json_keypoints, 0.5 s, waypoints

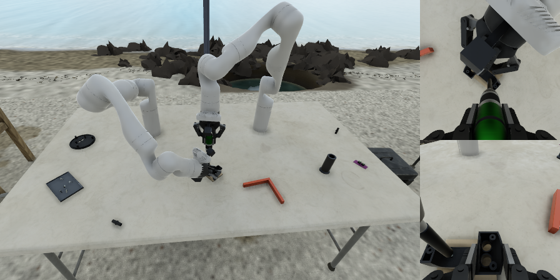R 453 -5 61, -48 61 -62, 79 62 0, 32. L 398 -26 195, 1 -1 -100, -17 -98 0, 30. Camera 1085 -98 741, -78 9 -62, 9 100 2
{"right": {"points": [510.8, -78.8, 136.1, 432.4, -21.3, 61.2, 473.2, 10.9, 61.1]}, "left": {"points": [396.4, -25.5, 315.1, 393.2, -51.0, 195.2, 401.9, -1.4, 195.0]}}

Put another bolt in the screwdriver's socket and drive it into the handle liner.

{"right": {"points": [510.6, -79.0, 134.2, 444.9, -11.5, 59.2, 460.6, 0.8, 59.3]}, "left": {"points": [395.1, -26.9, 310.5, 392.7, -47.6, 190.6, 399.8, -7.6, 190.4]}}
